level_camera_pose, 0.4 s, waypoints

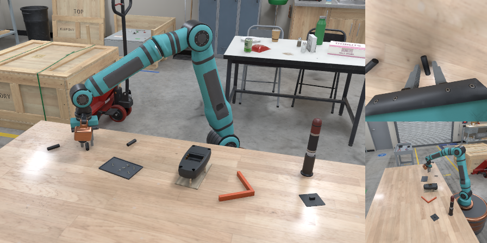R -407 765 1317, 0 100 0, 96 0 28, 30. Camera 787, 1 44 90, 100 -1 0
R398691579500600500596500528030

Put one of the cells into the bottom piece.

R398692579499600500596501528005
